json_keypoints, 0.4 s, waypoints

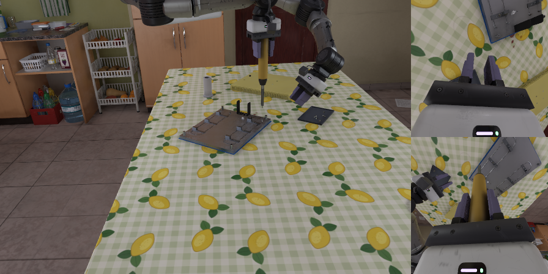R 553 33 300, 0 1 -100, -21 -98 -1, 31. L 556 191 102, -23 -57 -79, -97 6 24, 24. Base. Camera 1434 -613 571, -80 38 -47, 46 89 -6
{"right": {"points": [553.7, 31.8, 420.2, 558.7, 58.0, 300.4, 547.6, 7.8, 300.0]}, "left": {"points": [583.6, 259.8, 196.1, 535.0, 192.1, 107.1, 577.2, 189.7, 96.5]}, "base": [0.0, 0.0, 0.000]}

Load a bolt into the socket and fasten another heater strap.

{"right": {"points": [551.2, -52.6, 374.7, 552.4, -42.0, 254.8, 548.1, -61.5, 254.7]}, "left": {"points": [563.1, 308.5, 191.8, 522.7, 271.8, 82.8, 559.2, 292.4, 71.0]}}
